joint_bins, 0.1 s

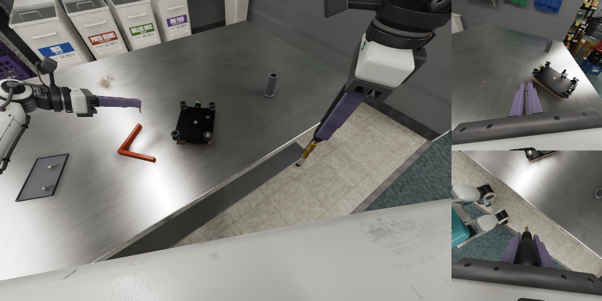R joints 99 63 -73 125 -72 108 13, 340 -260 219, 0 0 -100, 79 -62 0, 34. L joints 49 40 -33 64 -75 68 -46, 638 214 99, 37 -79 -49, -77 -55 31, 8. Torso joints 284. Camera 140 -12 481, 55 -9 -83, -17 -99 0

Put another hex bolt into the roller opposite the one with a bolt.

128 128 128 128 128 128 128 49 127 116 133 120 133 123 102 0 128
